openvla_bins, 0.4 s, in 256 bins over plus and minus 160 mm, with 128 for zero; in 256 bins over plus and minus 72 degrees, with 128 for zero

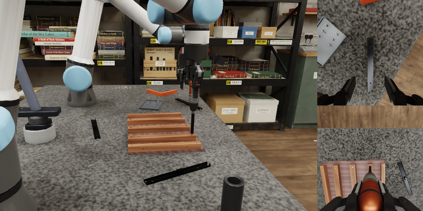R 115 -49 810, -1 96 30, 9 30 -95, 34. L 150 -103 1254, -2 96 29, 86 -14 50, 63. Camera 379, 1 -95 -30

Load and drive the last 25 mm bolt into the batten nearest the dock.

128 128 128 128 128 128 74 128 128 128 128 128 128 187
